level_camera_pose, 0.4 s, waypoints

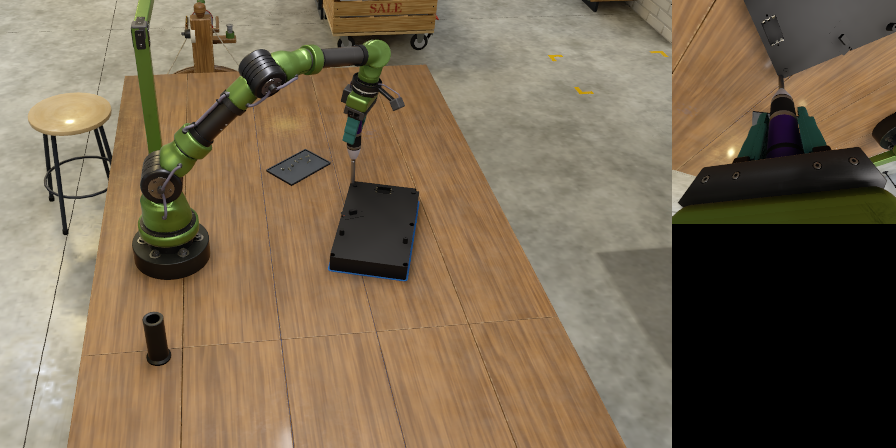R 68 962 1612, -18 98 7, -37 -1 -93, 38. Camera 1902, 2 61 79, 100 -3 0
R517741653482598507463499407038

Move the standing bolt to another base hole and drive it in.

R517740653482598507463499407000
